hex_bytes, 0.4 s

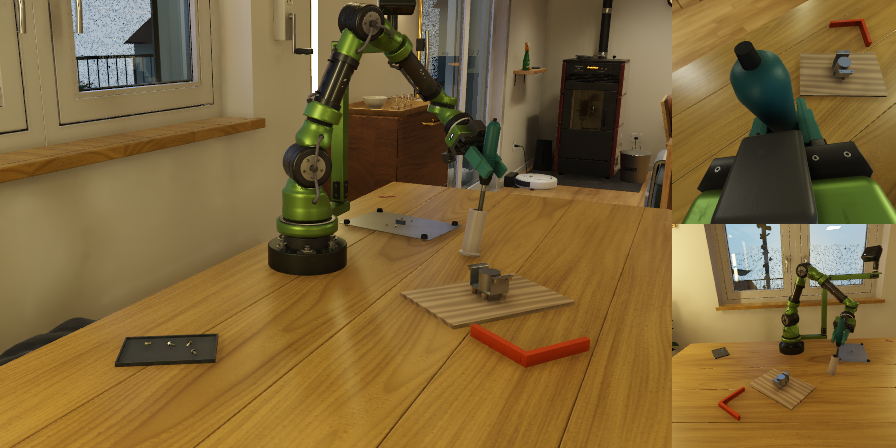R 341 288 1540, 43 58 -70, -82 -8 -57, 36. Camera 1244, 0 26 97, 100 -1 0

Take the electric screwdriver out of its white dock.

9864D95DC9957786CCFFA
